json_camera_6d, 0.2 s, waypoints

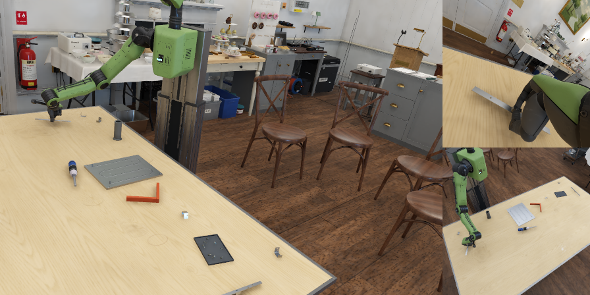R -930 -150 2182, -18 84 52, -10 -54 84, 0, tips 18 35 106, 19 54 108, 7 45 63, -10 43 56. Base. Camera 1657, 15 -90 -40
{"arm": {"position": [-0.930, -0.150, 2.182], "rotation": [-0.980, -0.097, -0.175, -0.096, -0.538, 0.838], "gripper": 0.000, "thumb": [0.018, 0.035, 0.106], "index": [0.019, 0.054, 0.108], "middle": [0.007, 0.045, 0.063], "ring": [-0.010, 0.043, 0.056]}, "base": [0.000, 0.000, 0.000]}

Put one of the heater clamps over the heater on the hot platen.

{"arm": {"position": [-0.930, -0.154, 2.179], "rotation": [-0.980, -0.091, -0.176, -0.102, -0.530, 0.842], "gripper": 0.000, "thumb": [0.018, 0.042, 0.103], "index": [0.020, 0.048, 0.104], "middle": [0.007, 0.045, 0.063], "ring": [-0.010, 0.042, 0.056]}, "base": [0.000, 0.000, -0.001]}
